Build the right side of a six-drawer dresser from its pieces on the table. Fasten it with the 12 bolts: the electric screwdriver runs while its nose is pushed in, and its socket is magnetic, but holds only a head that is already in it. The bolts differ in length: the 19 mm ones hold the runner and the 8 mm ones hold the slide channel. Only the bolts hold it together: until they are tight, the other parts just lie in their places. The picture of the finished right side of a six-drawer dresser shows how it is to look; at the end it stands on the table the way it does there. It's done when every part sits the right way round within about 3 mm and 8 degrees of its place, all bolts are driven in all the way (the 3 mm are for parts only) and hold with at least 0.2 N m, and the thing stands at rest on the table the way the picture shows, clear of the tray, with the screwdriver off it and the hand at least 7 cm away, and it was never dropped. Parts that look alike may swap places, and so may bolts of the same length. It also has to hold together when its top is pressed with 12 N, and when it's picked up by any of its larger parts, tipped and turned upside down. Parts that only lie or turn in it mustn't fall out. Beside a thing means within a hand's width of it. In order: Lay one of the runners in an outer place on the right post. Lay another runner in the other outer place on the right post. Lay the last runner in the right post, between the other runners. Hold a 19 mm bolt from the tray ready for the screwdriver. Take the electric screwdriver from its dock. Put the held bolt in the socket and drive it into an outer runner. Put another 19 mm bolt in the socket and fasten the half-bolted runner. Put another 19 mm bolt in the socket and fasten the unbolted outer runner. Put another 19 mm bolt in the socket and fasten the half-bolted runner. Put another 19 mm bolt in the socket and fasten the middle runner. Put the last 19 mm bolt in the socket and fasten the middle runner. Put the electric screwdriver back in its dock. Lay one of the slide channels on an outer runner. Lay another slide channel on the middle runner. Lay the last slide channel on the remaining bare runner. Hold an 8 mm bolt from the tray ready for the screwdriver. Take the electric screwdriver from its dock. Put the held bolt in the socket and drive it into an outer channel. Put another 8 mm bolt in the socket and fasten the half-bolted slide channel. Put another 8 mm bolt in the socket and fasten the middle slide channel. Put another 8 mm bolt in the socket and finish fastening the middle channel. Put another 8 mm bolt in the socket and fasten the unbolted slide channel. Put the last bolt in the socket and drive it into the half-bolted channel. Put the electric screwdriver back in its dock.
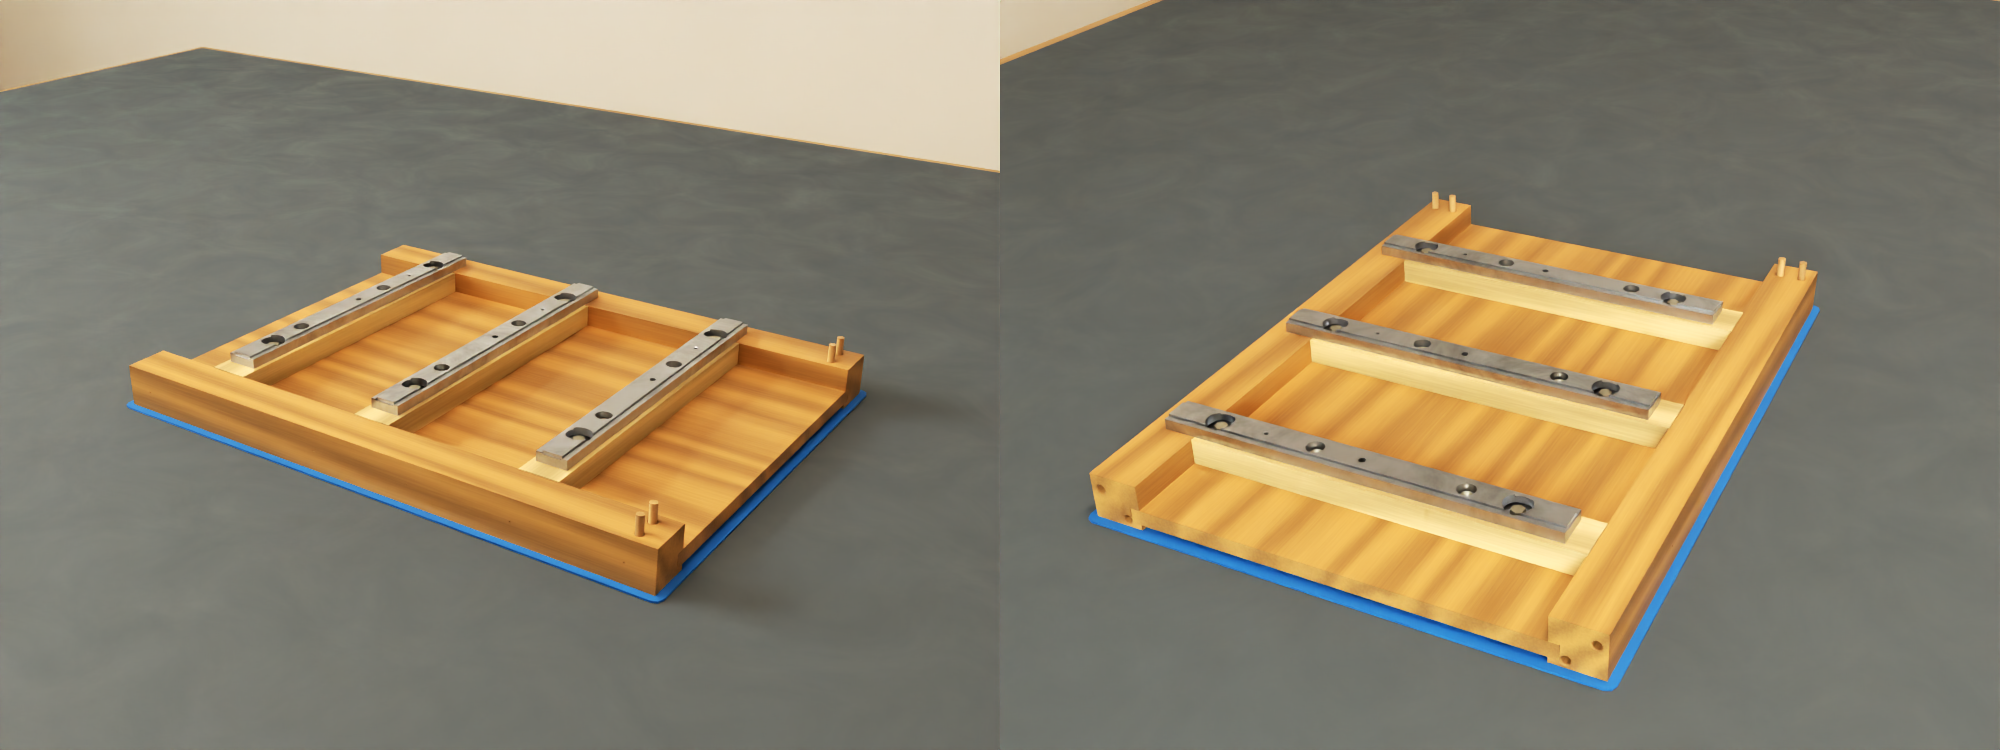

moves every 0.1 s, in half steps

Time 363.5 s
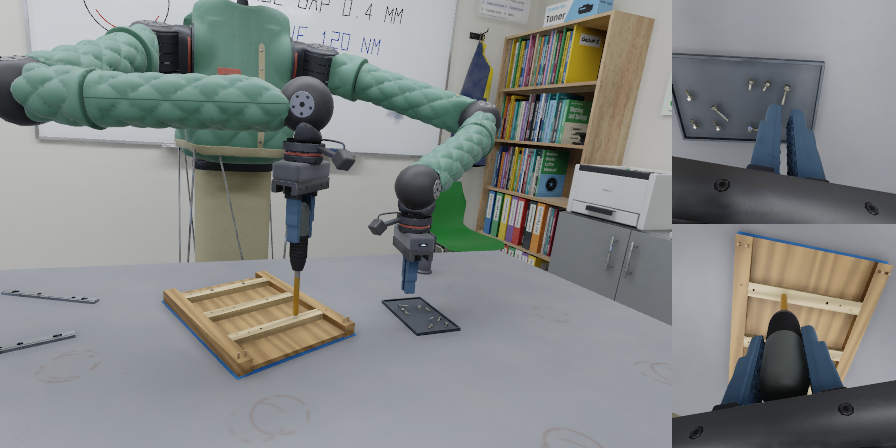C513 R491548418500600501457500410031e365493438 L547581450503600501483499599008e604488556

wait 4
R498500501
R498504501
R497506504
hold
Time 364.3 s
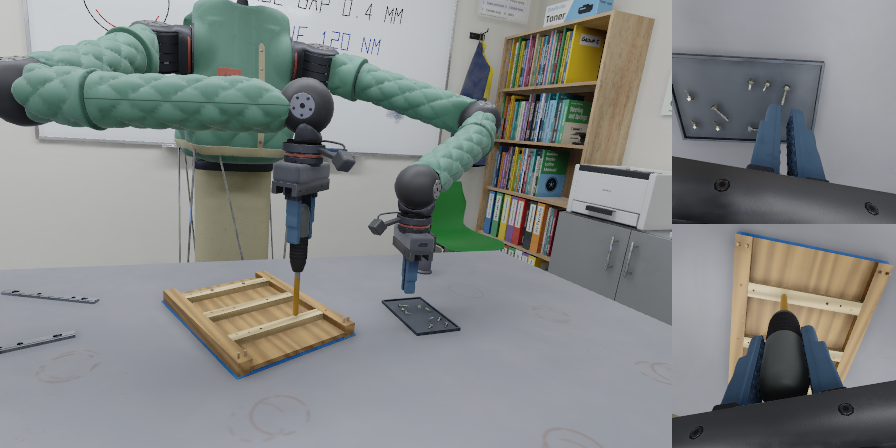C513 R491548418500600500457500410031e366493438 L547580450503600501483499599008e604488556

hold
hold
hold
hold
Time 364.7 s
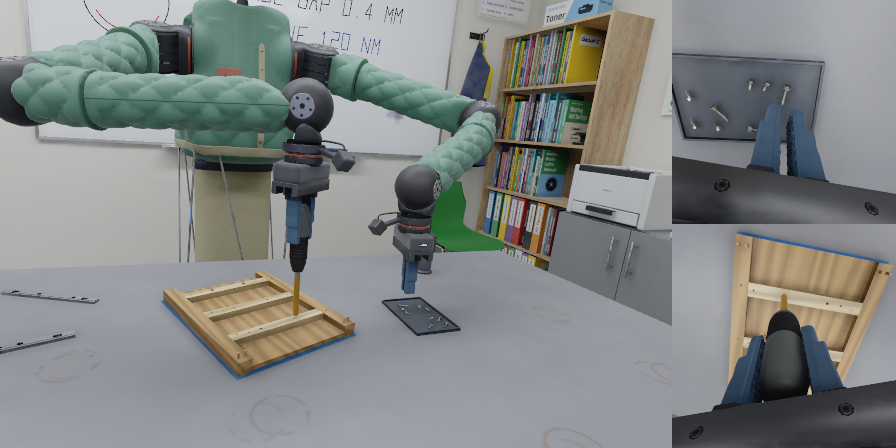C513 R491548418500600500457500410031e365493438 L547581450503600501483499599008e604488556

R498504501
hold
R496506502
hold
